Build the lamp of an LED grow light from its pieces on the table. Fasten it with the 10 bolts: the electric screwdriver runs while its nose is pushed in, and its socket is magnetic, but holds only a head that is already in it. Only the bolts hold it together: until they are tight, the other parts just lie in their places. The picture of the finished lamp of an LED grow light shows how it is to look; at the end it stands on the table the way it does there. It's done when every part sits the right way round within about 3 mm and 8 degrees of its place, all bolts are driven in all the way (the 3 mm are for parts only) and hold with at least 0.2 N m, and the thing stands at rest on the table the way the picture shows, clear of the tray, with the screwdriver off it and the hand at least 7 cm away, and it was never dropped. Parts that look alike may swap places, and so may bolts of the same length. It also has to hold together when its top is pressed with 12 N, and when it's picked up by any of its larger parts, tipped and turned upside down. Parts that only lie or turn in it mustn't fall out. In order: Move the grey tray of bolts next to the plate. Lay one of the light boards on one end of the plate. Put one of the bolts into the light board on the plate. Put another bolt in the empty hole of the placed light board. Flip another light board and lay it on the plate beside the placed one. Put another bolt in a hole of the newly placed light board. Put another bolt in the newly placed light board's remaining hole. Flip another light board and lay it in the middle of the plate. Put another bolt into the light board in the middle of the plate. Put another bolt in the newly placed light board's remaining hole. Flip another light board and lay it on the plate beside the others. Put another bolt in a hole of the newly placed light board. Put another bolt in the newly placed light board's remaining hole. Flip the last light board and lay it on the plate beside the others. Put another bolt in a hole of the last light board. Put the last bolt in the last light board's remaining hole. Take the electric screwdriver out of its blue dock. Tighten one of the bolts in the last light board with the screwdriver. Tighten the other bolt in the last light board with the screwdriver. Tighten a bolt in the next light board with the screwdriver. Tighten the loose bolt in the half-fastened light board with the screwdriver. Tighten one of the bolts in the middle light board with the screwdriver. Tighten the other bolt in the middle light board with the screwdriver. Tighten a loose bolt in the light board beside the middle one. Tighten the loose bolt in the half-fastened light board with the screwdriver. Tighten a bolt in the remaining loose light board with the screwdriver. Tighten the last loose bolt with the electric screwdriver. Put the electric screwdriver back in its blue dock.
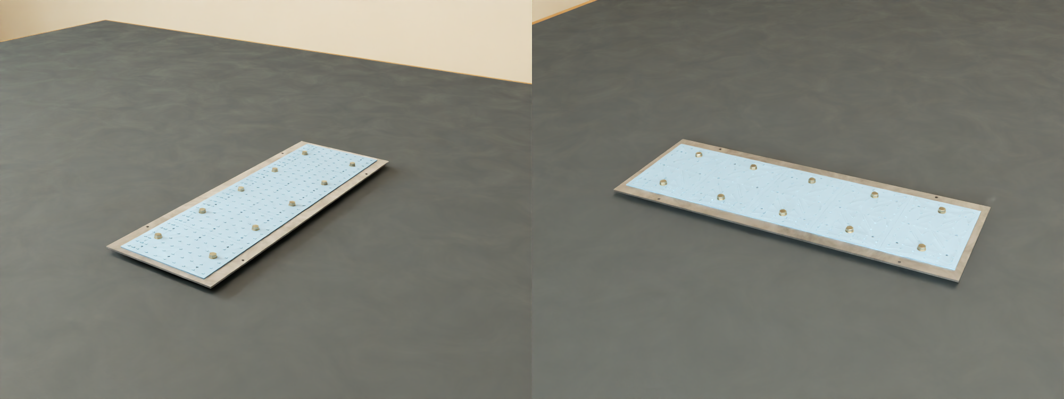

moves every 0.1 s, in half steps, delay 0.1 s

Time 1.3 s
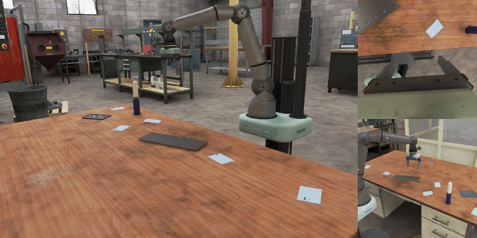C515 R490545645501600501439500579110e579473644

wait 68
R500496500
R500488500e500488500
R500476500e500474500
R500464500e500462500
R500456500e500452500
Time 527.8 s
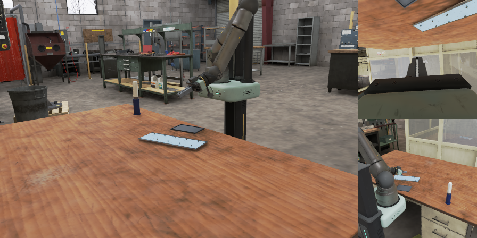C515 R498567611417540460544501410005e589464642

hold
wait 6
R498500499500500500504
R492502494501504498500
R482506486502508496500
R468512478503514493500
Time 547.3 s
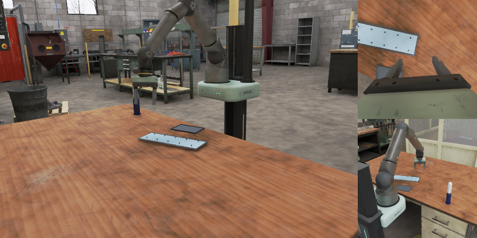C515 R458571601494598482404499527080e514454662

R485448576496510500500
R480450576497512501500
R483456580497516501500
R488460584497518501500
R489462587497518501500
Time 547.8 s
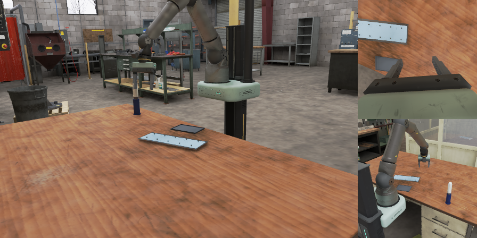C515 R455558623490597479408499539080e520443678

R490462589497520501500
R490464589497522501500
R489470587497524501500
R487474586497528501500
R484474589499530502500
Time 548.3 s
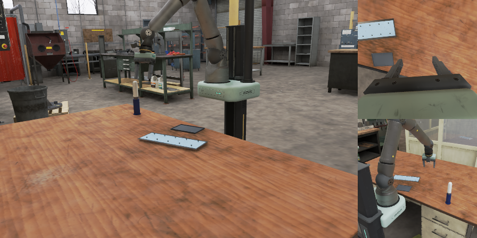C515 R451548647484596478418500557080e528436691

R482476592499532502500
R482480592497534501500
R485486591499536502500
R487492590499540502500
R488498593498542504500
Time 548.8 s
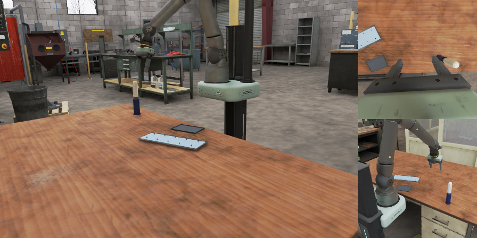C515 R447542672476596483442500581080e534433698

R489500596498544504500
R488504595499546502500
R482508592501544503500
R480516576501536503500
R482522558499528502500
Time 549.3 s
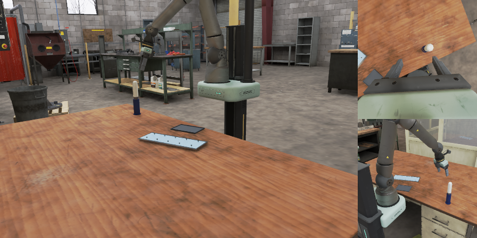C515 R443544698468595494480499598080e534433701

R483528534500518500500
R487532516502508501500
R490526502
R494516498
R498506499500500500500
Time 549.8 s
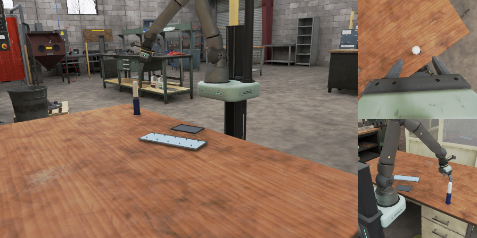C515 R439551705467594498491499600080e527435699

R500502500
R500500500
hold
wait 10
R500500500500498500472
R498506499500492500500
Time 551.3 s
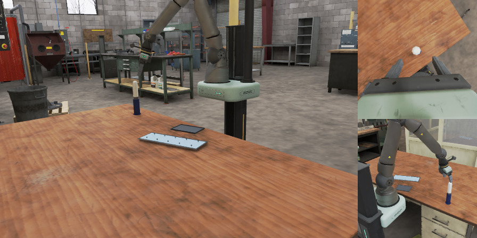C515 R439551705467594498491499600080e527435699

R496512500500486500500
R491520501500474500500
R488528502500464500500
R485536500500462500500e459518519
R483544495500466500500
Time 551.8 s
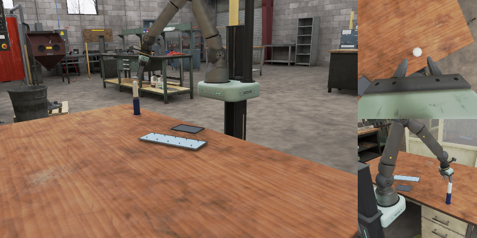C515 R437557705469594490469499595052e519438704

R482554492500476500500
R482558492500486500500
R482556492
R483548493
R488534497
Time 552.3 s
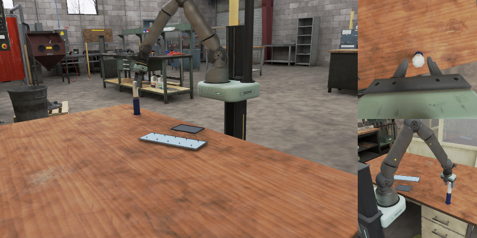C515 R432572703471595485454499589052e505446707

R494522498
R497512497
R496508498
hold
hold
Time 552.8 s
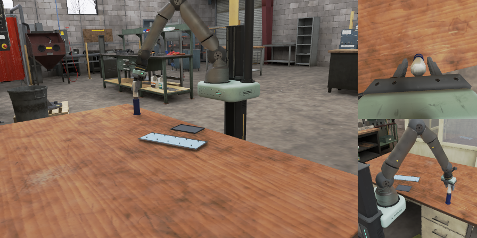C515 R430577702471595485454500589052e502448708

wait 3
R500500500500500500460
R500500500500500500460
R500500500500500500460
R503500499498500499470
hold
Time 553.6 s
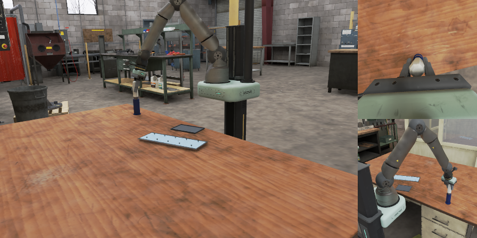C515 R430576702471594486454499589029e502448709

hold
hold
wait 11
R502498496
R502492496
R502482496
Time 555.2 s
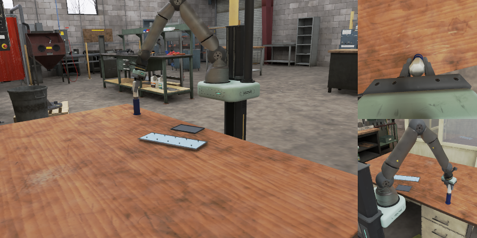C515 R430576702471594485454500589029e503448708

R500470496
R499458497
R498446499
R499434502
R499428502
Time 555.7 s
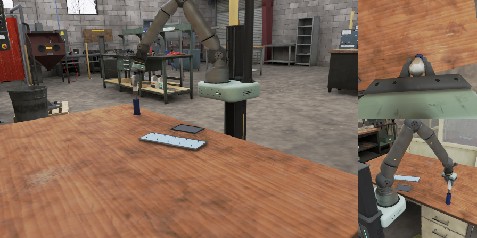C515 R430563702471595485454500589029e511443705

R499426502
R498432504
R497442503
R499456502
R501468498
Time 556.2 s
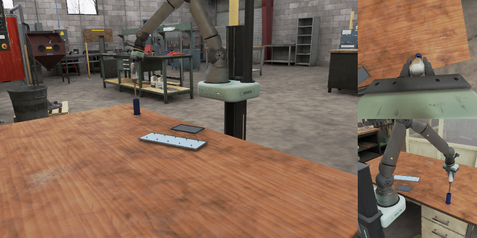C515 R430547702471595485454500589029e521438704

R501478498
hold
hold
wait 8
R501498498
R504498491
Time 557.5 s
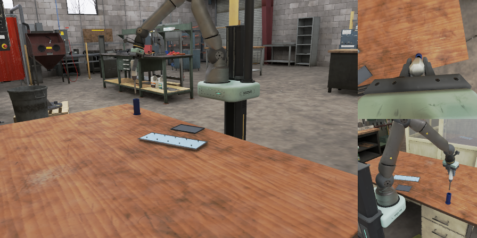C515 R430544702471595485454500589029e522437704

R508496477
R514492458500498500500
R519490441
R526490424
R533492414
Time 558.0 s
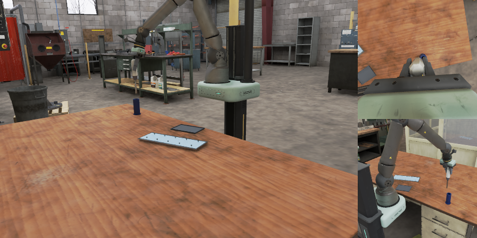C515 R433543691471595485453500588029e527436701

R535492408500498500500
R533492408
R529494408499498502500
R529498408499498502500
R530498409500496500500
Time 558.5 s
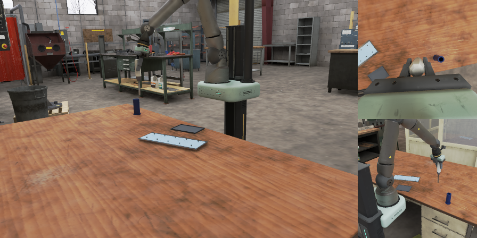C515 R442541665470594485452499588029e532434695

R531498407
R533500408498496499500
R532504409498496499500
R530510410500496500500
R528512410500494500500
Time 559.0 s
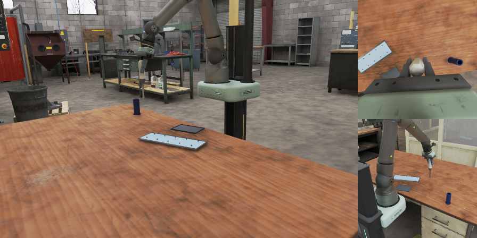C515 R451542640471594484449499586029e533436686

R527510407
R529506408500496500500e502514449
R529508406500494500500
R531510407499494502500
R530514410499494502500
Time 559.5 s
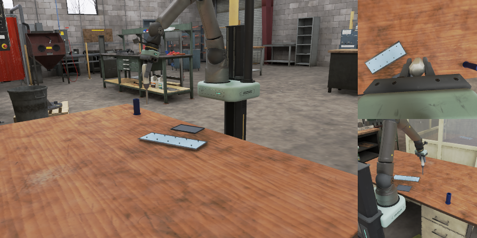C515 R459546614472594483445499584029e533440673

R531514413500492500500
R532516416500492500500
R531520422498494499500
R524528434498494499500
R512534451
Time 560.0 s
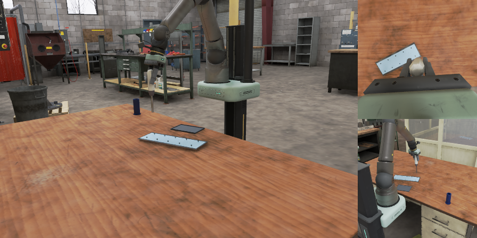C515 R467551590473594481440499580029e532447659

R506542470
R504548486
R500546496
R496540498500498500500
R497526501
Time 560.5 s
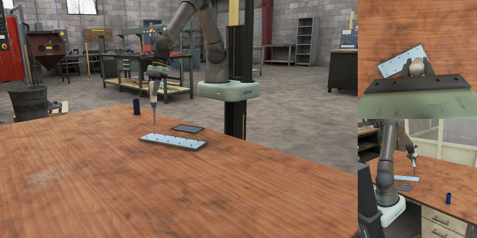C515 R468564584473594480439499579029e530453652

R498516504
hold
R500500500
hold
hold
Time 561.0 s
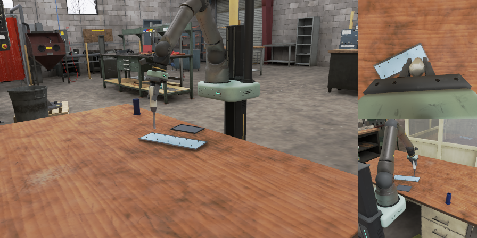C515 R468567584473594480438499579029e529454651

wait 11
R499504506
R497510512
R496516515
R495520517
R496518515
R500512511
